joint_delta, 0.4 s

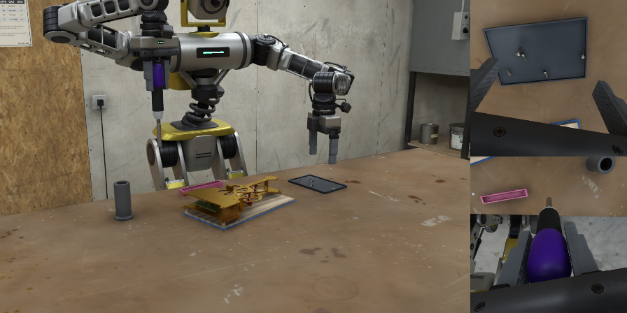R joints 126 62 -106 108 -69 100 30, 390 -287 313, -1 1 -100, 26 -97 -1, 34. L joints 66 36 -69 91 -110 96 132, 481 171 94, 0 0 -100, 99 -15 0, 104. Torso joints 383. Base. Camera 1576 -684 450, -86 45 -25, 46 89 -1

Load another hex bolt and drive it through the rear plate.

R501499501500501501501466 L474534508541492493590500 B500500500
